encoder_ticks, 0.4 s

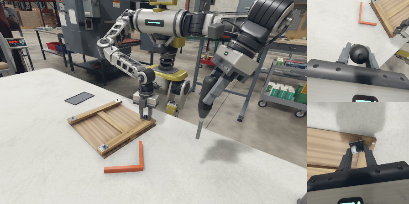R joints 65 -12 -101 70 69 -77 -108, 344 134 42, 0 0 -100, -25 97 0, 31. L joints 101 76 -95 82 111 -80 -50, 475 427 304, 24 -35 -91, -82 -57 1, 36. Torso joints 452. Base. Camera 857 522 481, -73 -49 -48, -58 82 4
2793,1915,898,2845,2835,1171,823,31,3199,2917,969,2982,3308,1134,1482,36,452,0,0,2048

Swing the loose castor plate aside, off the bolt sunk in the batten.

2794,1916,900,2845,2836,1170,821,46,3200,2918,970,2983,3308,1133,1482,25,452,0,0,2048
